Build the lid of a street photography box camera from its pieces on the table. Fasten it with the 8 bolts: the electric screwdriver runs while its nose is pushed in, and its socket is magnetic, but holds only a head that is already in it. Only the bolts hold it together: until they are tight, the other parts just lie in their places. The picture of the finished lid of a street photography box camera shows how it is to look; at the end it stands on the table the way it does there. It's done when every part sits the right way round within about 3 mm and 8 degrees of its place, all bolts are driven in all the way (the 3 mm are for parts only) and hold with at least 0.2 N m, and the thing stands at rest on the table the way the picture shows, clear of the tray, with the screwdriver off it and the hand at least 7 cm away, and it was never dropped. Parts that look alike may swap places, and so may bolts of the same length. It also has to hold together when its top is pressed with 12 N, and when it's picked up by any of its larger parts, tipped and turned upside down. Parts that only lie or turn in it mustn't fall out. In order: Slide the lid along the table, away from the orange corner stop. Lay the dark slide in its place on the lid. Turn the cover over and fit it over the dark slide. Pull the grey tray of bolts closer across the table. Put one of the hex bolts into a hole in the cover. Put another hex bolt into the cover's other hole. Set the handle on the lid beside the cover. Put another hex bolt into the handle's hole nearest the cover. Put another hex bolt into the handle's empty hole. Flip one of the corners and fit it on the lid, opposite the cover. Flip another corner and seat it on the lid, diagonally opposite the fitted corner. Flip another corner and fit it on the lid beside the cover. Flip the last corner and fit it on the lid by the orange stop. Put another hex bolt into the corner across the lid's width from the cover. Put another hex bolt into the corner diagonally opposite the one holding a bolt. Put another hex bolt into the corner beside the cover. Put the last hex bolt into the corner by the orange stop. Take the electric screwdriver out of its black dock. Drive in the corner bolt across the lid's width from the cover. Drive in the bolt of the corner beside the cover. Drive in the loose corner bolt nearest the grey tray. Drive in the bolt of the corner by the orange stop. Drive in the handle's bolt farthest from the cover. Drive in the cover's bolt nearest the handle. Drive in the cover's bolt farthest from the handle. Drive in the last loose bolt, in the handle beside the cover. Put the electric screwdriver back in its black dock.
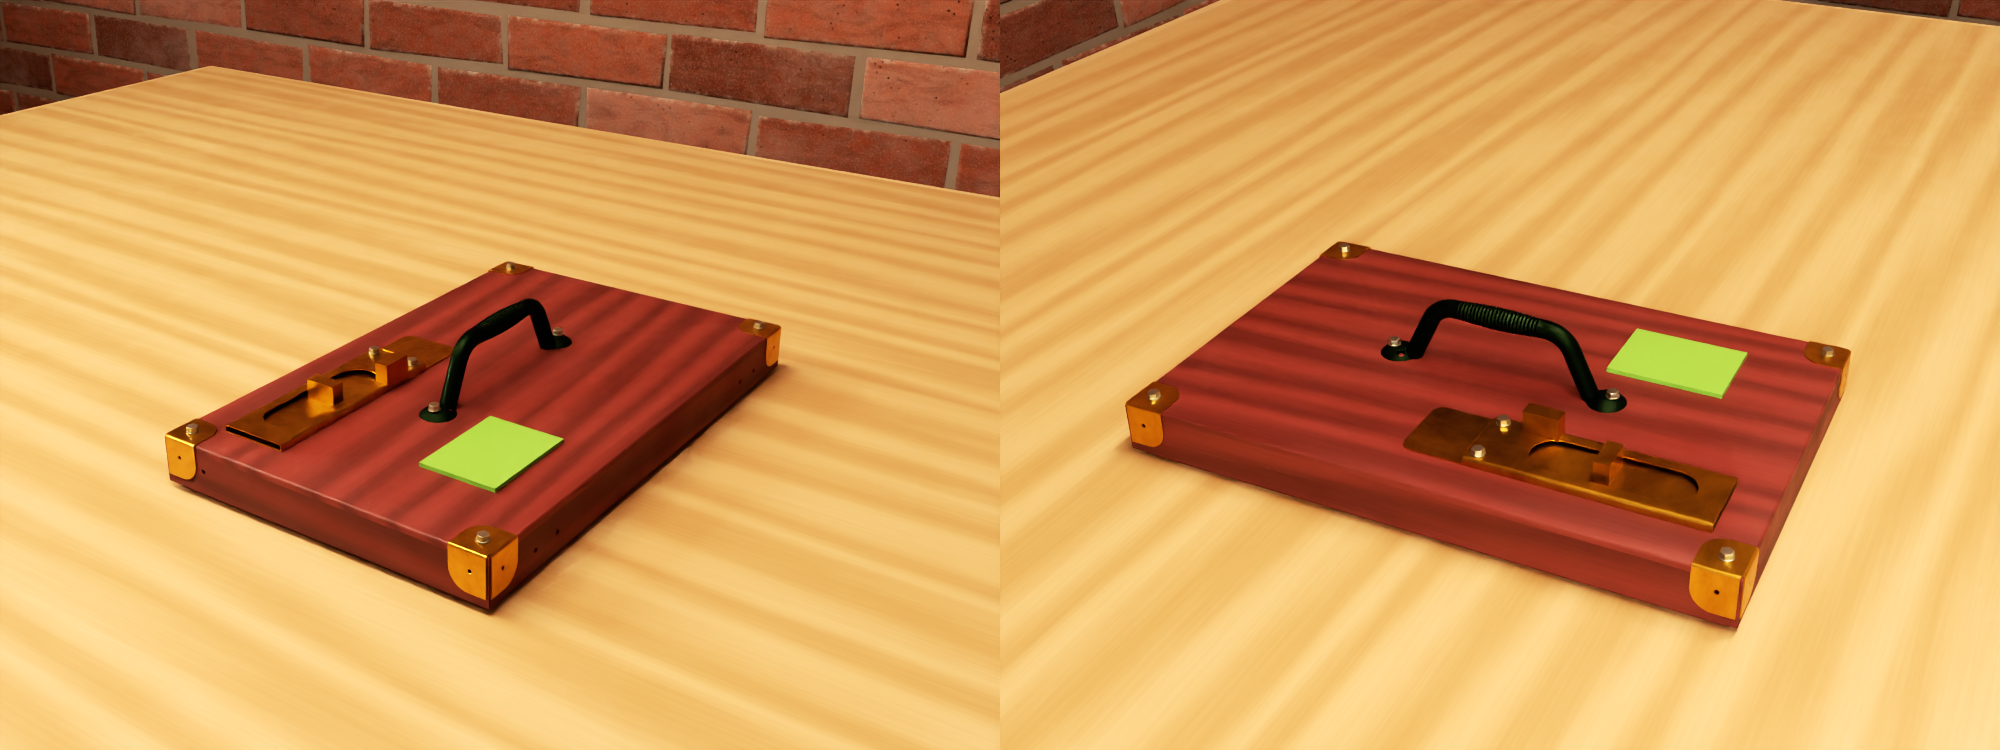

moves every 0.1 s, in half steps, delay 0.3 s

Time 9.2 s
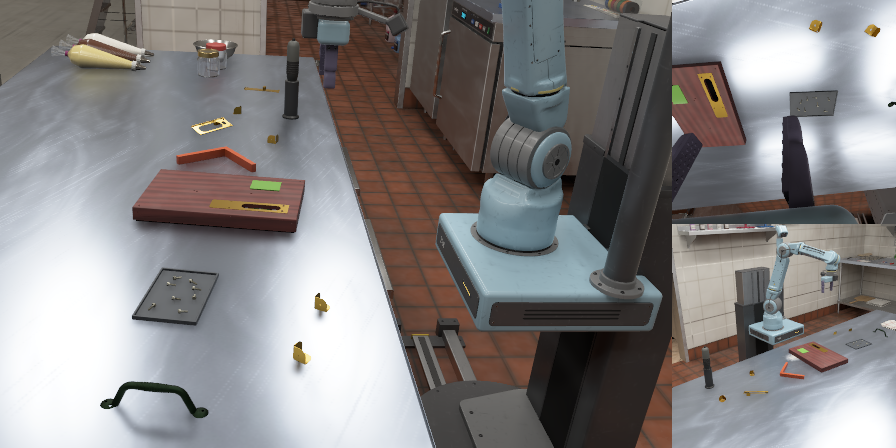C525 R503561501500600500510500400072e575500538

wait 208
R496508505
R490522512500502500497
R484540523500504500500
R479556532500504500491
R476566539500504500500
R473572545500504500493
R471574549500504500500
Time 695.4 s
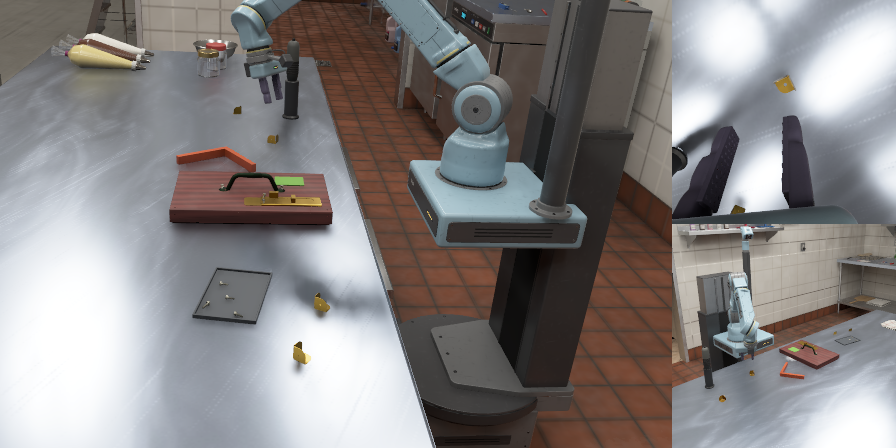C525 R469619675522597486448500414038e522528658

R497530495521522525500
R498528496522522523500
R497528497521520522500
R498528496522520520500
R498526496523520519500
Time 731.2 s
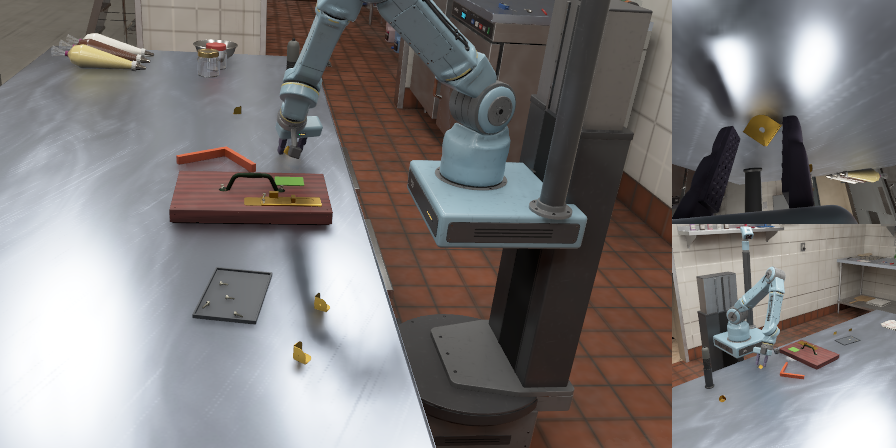C525 R479642651480589542409500458037e522529598

R500500500500500500500
hold
hold
R500500500500500500493
R500500500500500500504
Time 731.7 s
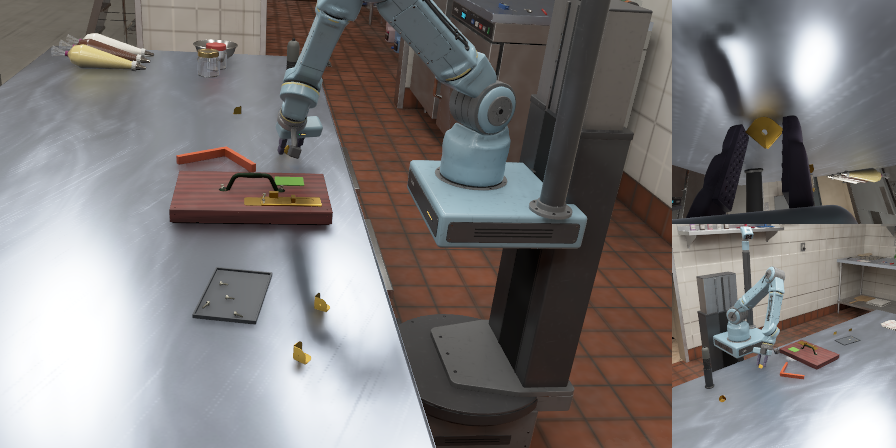C525 R479642651480589541409499458030e522529598

hold
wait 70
R500496500
R502482501
R503466500498500499500
R504450498497504497500
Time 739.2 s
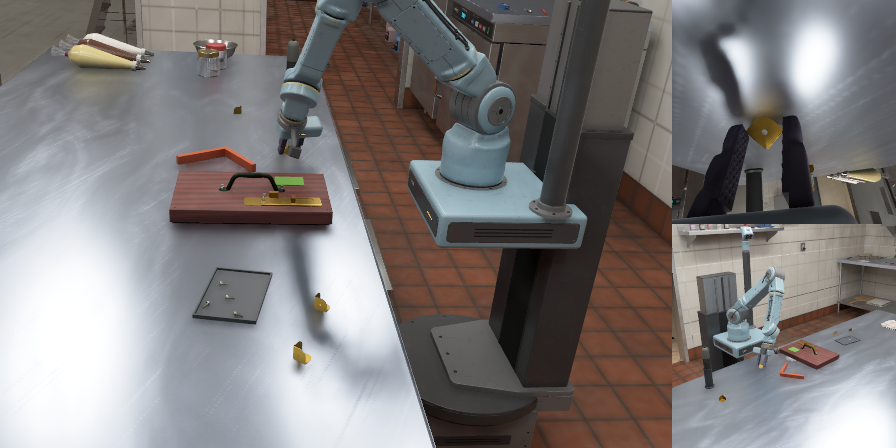C525 R479642651480589541409499458030e522529598

R503440493493510497500
R508438481485518493500
R511442473479526494500
R515450466477528494500
R517460460475528493500
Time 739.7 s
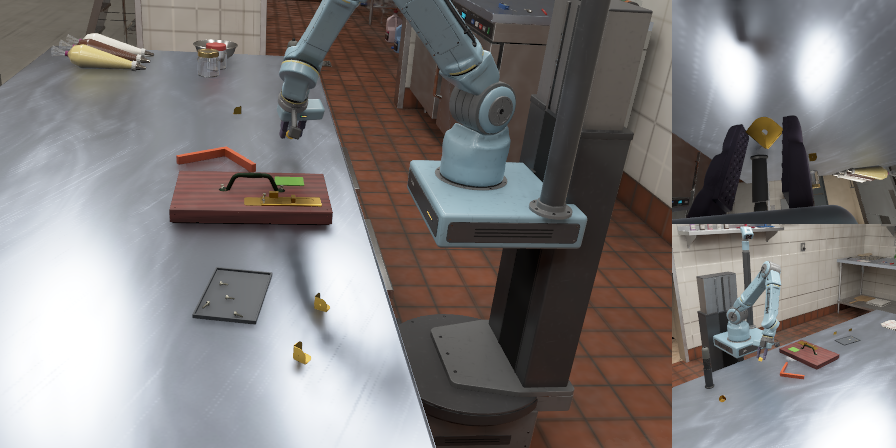C525 R480630650484591538407499463030e529521600

R520468457475530493500
R521474455475530495500
R522478451476528498500
R522482451474528500500
R521488452474530500500
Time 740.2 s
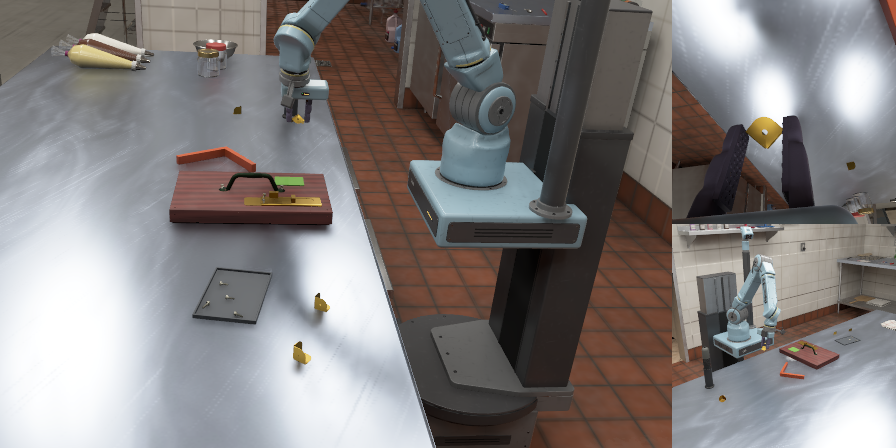C525 R485618640497598520401499490030e540512607

R519492454475530503500
R521496452476528504500
R523496452476528504500
R523502452475528505500
R524508455475528508500
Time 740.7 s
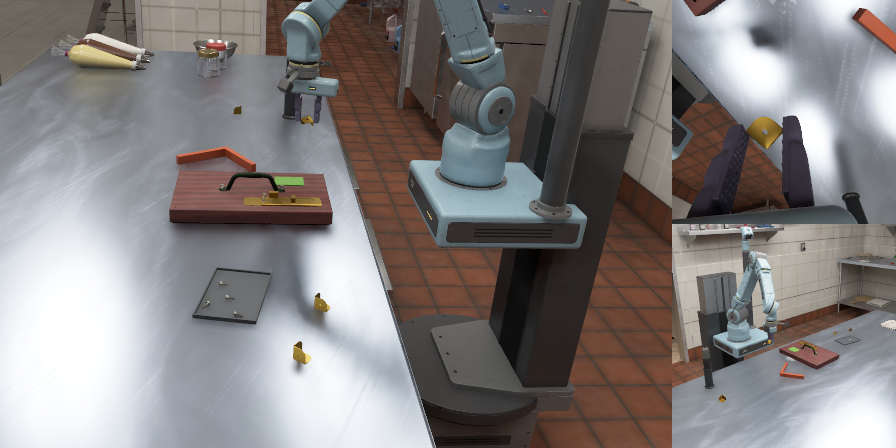C525 R490614627498600497402499518030e547507611

R523512456477528510500
R520516457477528510500
R516522461480524509500
R515524469482522509500e495498522
R513528474485520509500
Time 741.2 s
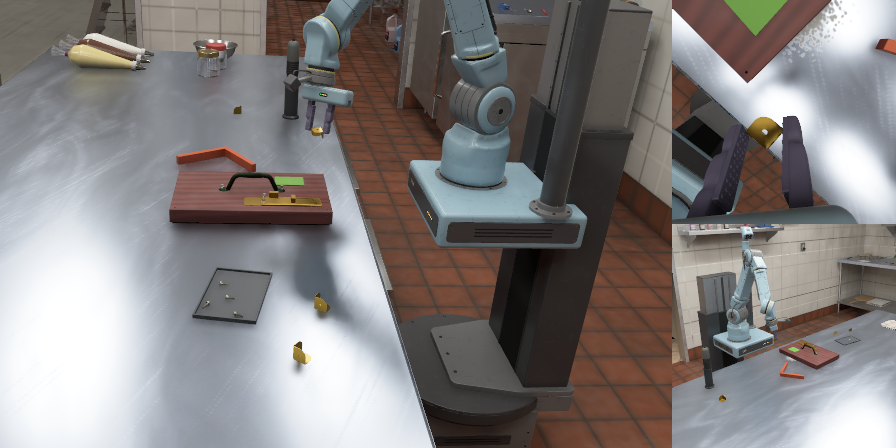C525 R497616614488596476410499544030e554504615

R508532484488516508500
R506536487489514507500
R505536491492512506500
R504534495496508505500
R501530498
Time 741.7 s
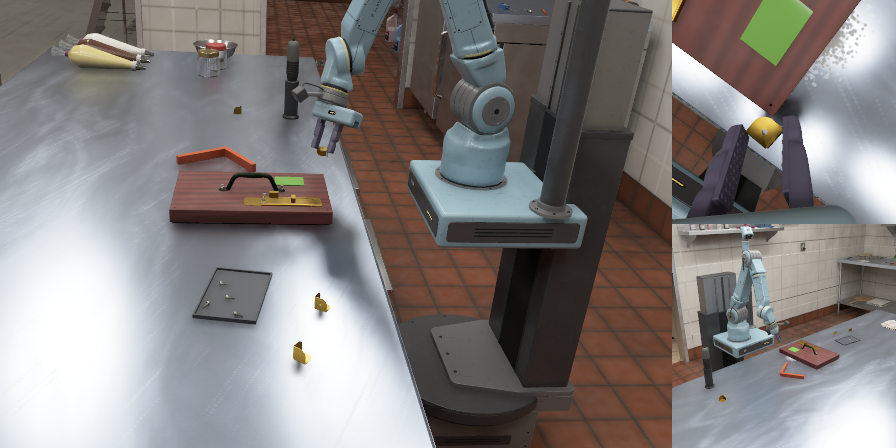C525 R500624606475591466420500560030e551504619

R502516501
hold
R500500500
hold
hold
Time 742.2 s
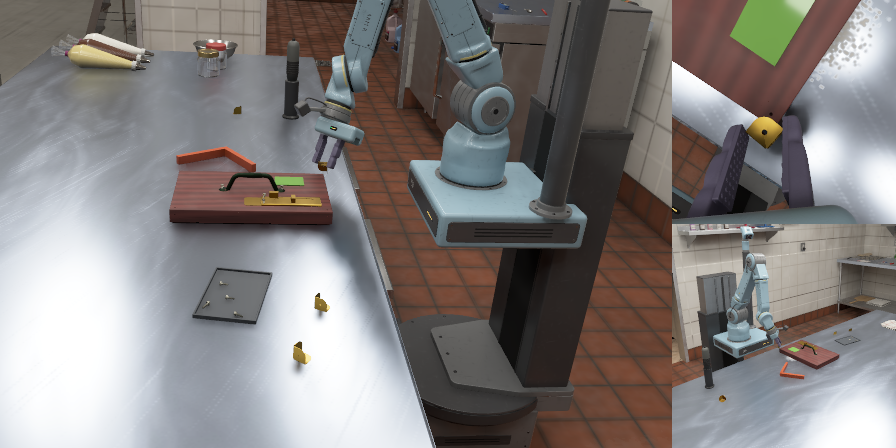C525 R501631606471589466423500564030e543508617

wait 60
R498504499498498499500
R497508497497494500500
R496510499497492500500
R497510497496494499500
R495510496496494499500
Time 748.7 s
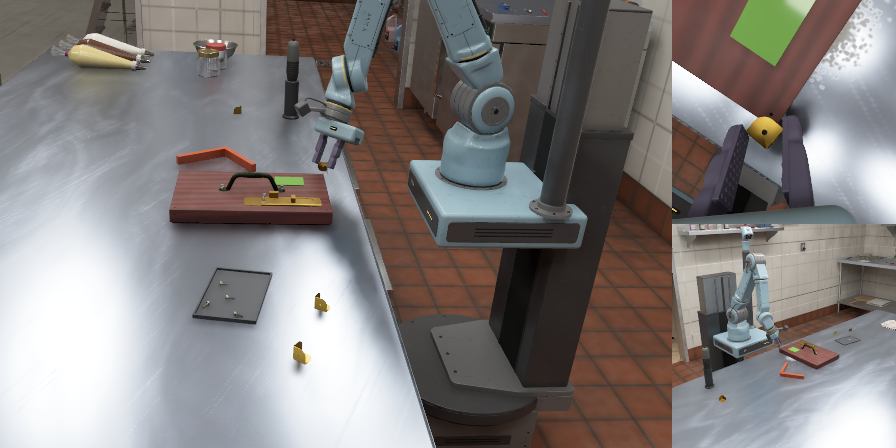C525 R501631606471589465423500563030e542509617

R494512498497492500500
R496512499497492500500
R497510497497494500500
R497508497
R495506496
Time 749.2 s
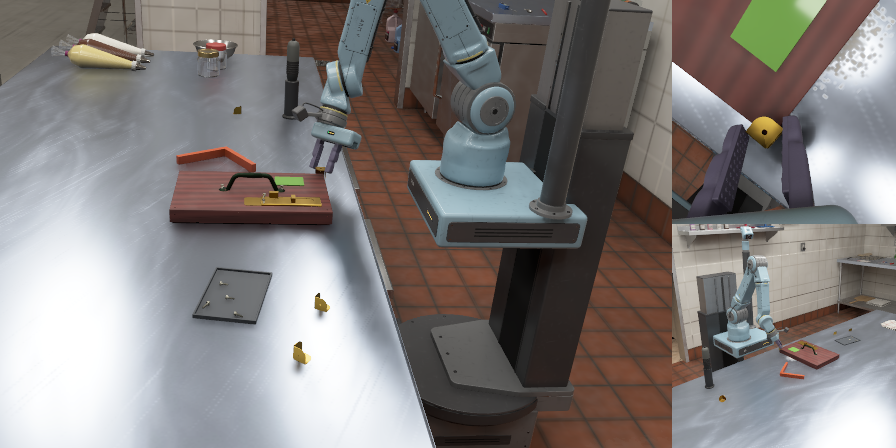C525 R499634605474588460418502558030e537512617

hold
R498500499500500500514
R498500499500500500505
R498500499500500500503
hold
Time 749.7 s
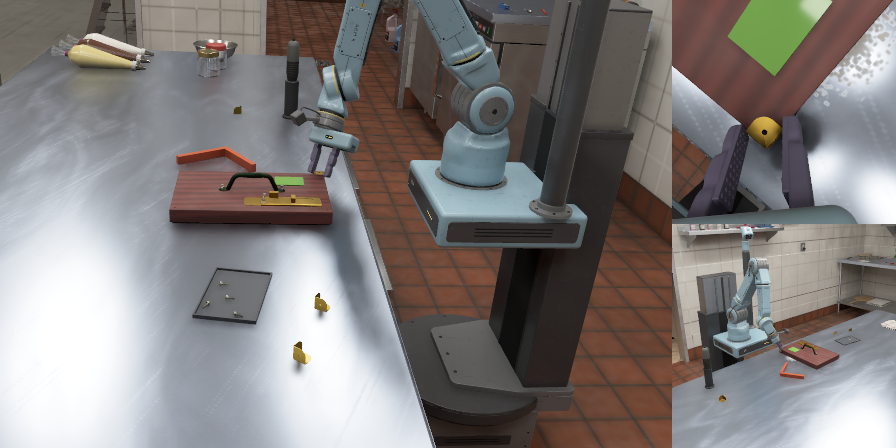C525 R499636604475588458417503555030e535513617

R499500502
R502500504500504500497
R505500509502506501495
R510500510502508501500
R511500512500508503500
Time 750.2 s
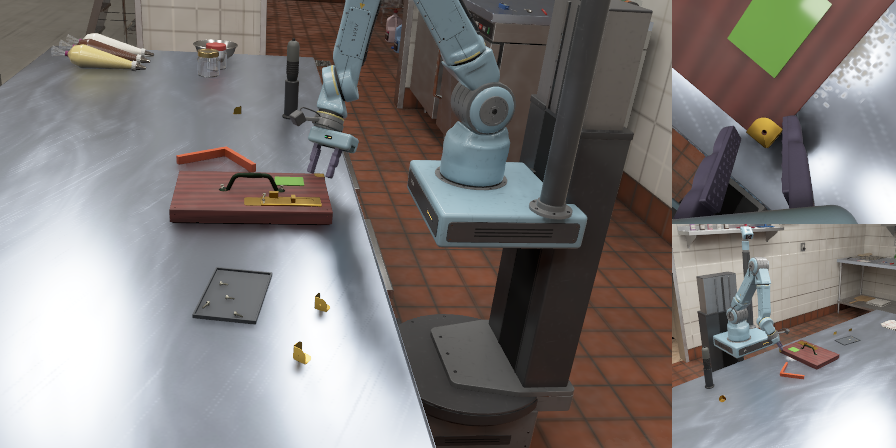C525 R498636604476588458417503555037e534513617

R511500512500508503500
R512500510502508501483
R511502506500506500500
R507502503
R503502503
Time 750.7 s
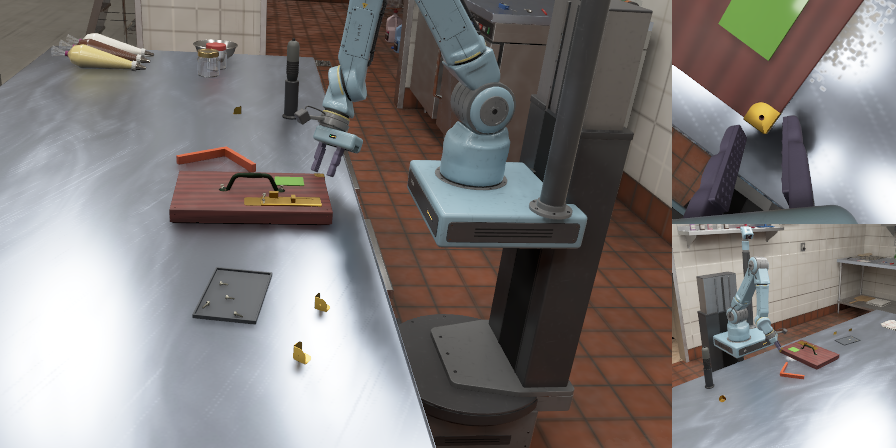C525 R501636607471587461421501561032e536513617

hold
hold
hold
hold
hold
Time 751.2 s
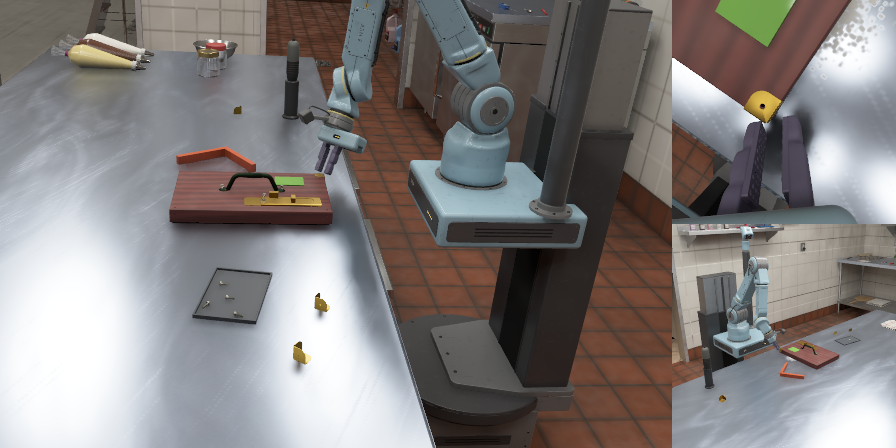C525 R502636608470587462422501563015e536513617

hold
hold
hold
hold
hold
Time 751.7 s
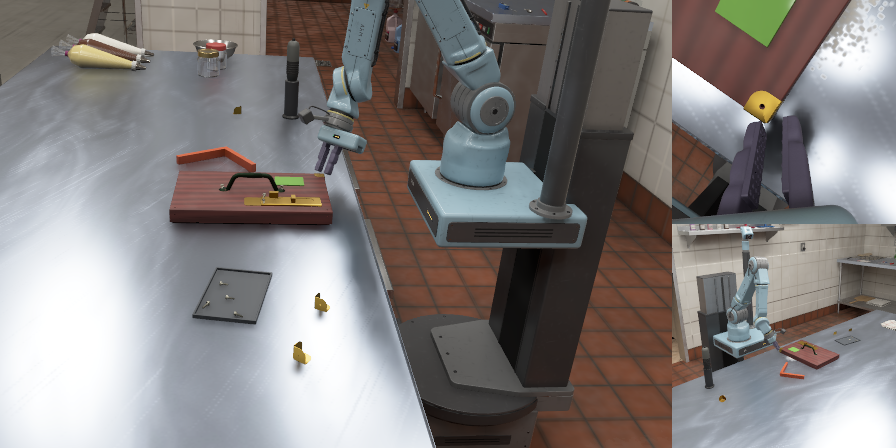C525 R502636608470587462422501563015e536513617

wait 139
R500500500504500498500
R500500500505500497500
R503500500505500497500
R502500501505500497500
R502498501507500495500
R502498501507500495500
R503500500508500496500
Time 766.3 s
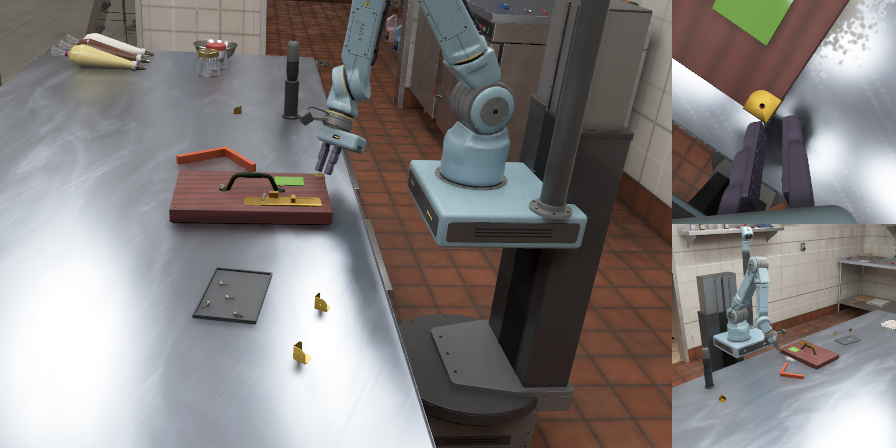C525 R503636608472589465422501563015e537512616

R503500500508500496500
R500500500507500495500
R500500500505500497500
R503500500505500497500
R504500501507500495500
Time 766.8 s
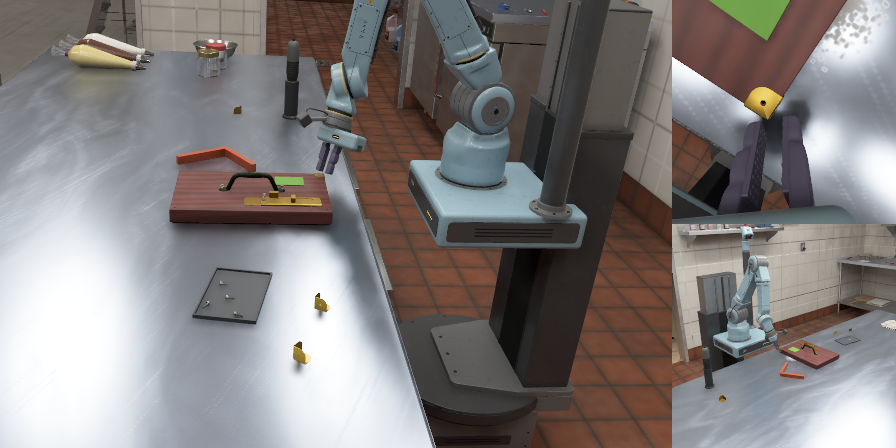C525 R503636608476593471422500563015e539511615

R502500501507500495500
R502500501507500495500
R503500500507500495500
R501500498507500495500
R501500498508500496500
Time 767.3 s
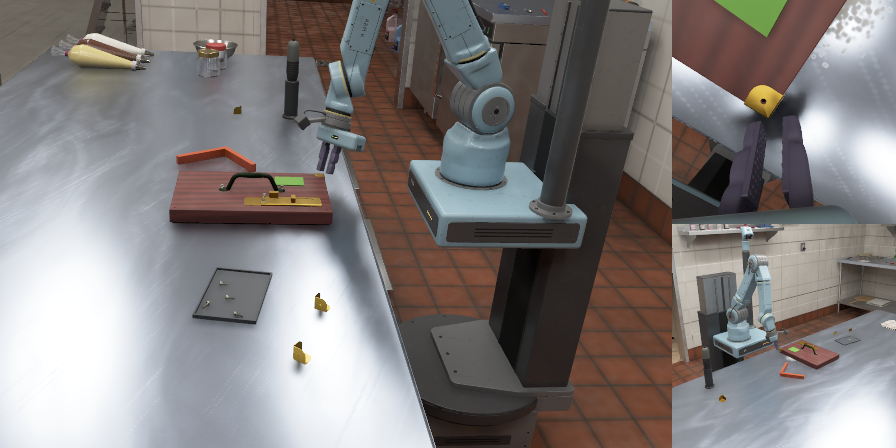C525 R504636608480595476422499563015e540510615

R502500501508500496500
R500504500
R498508499501500498500
R498508496501500498500
R497504495
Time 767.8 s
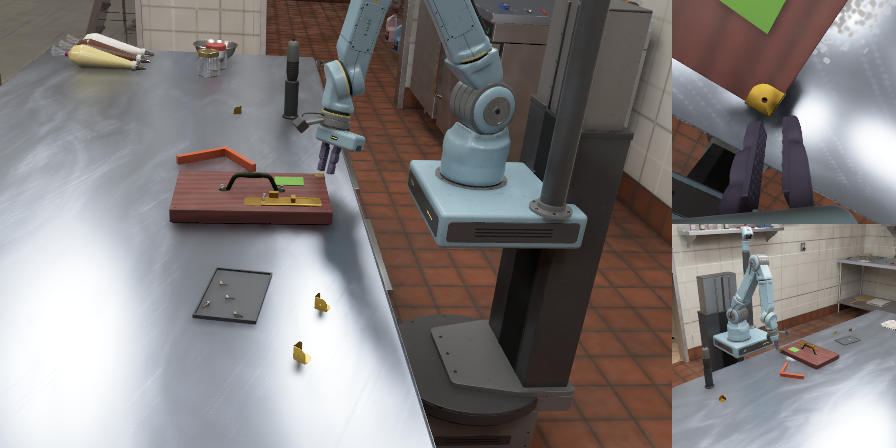C525 R504636608484597483422498563015e541510613

R495502493
R495500496
R495500496
R495500493
R495500493
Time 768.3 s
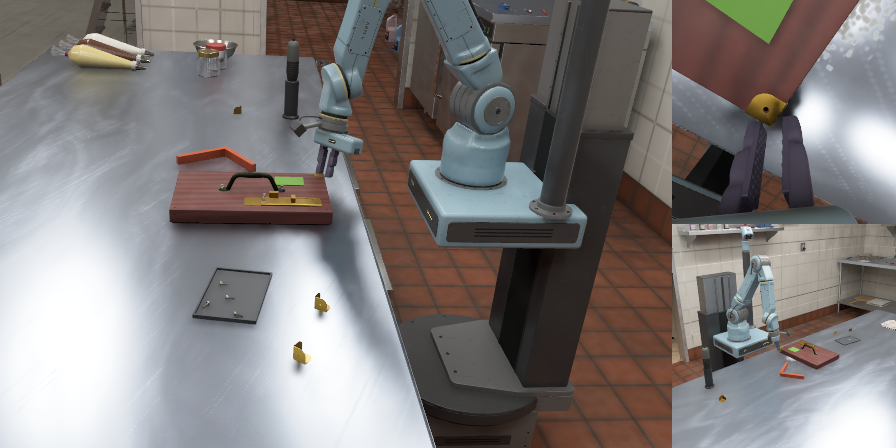C525 R503637607484597483422498563015e540511611

hold
hold
hold
hold
hold
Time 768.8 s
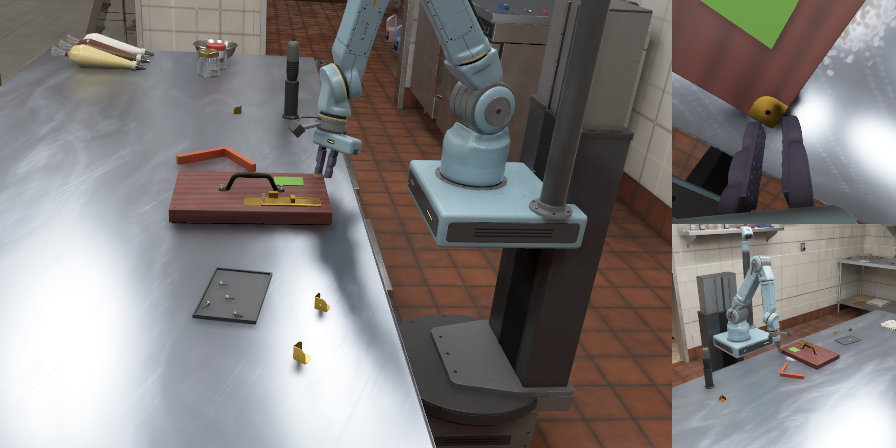C525 R503637606485597484422498563015e539511610

hold
hold
hold
hold
hold
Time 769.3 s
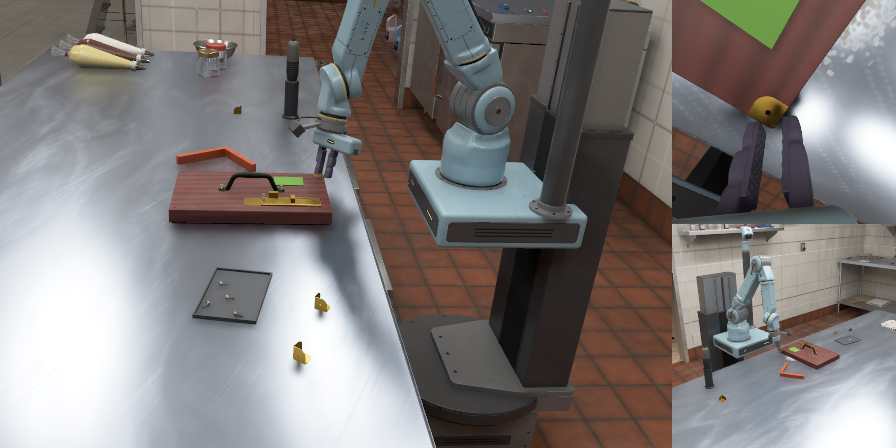C525 R503637606485597484422498563015e539511610

hold
hold
hold
hold
hold
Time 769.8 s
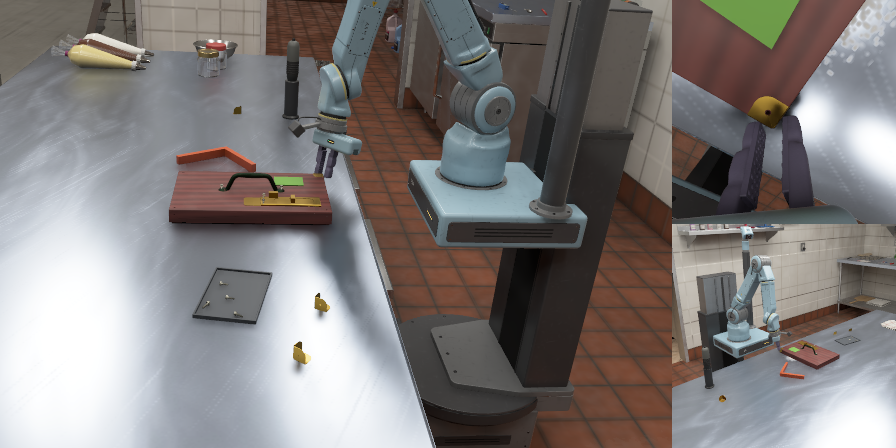C525 R503637606485597484422498563015e539511610

hold
hold
hold
hold
hold
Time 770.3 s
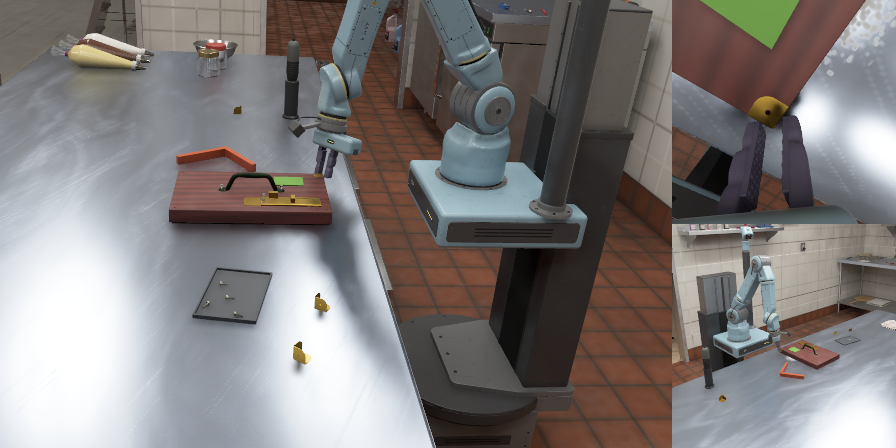C525 R503637606485597484422498563015e539511610

hold
hold
hold
hold
hold
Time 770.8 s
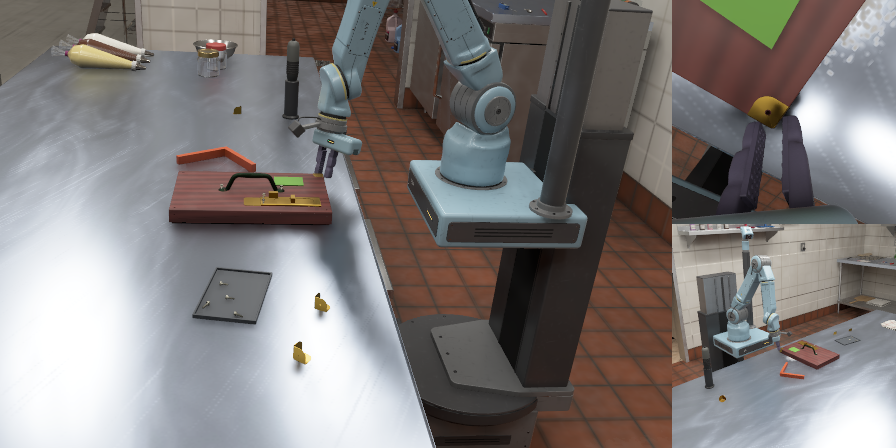C525 R503637606485597484422498563015e539511610

hold
hold
hold
hold
hold
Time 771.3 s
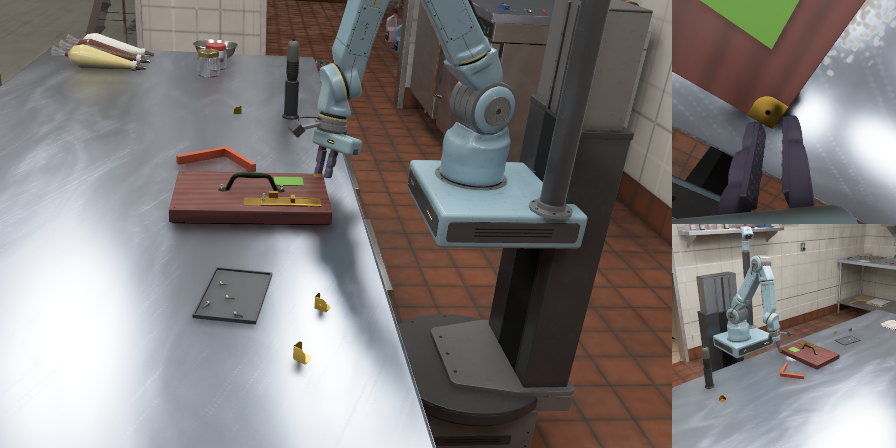C525 R503637606485597484422498563015e539511610

hold
hold
hold
hold
hold
hold
